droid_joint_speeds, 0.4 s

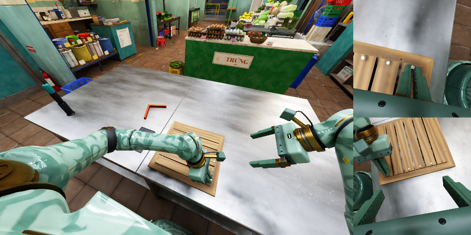R joints 44 27 -19 113 125 -134 12, 461 -137 192, 1 59 -81, 100 -3 -1, 110. L joints 53 27 -75 115 80 -82 13, 359 -26 43, -2 -50 -87, -100 0 3, 6. Torso joints 284. Base. Head 23 46. Camera 163 32 561, 64 27 -72, 39 -92 0

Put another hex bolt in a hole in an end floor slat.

[0.00, 0.00, 0.00, 0.00, 0.00, 0.00, 0.00, 0.00, -0.01, 0.00, 0.00, 0.00, -0.01, 0.00, 0.00, 0.81, 0.000, 0.000, 0.000, 0.000, 0.00, 0.00]
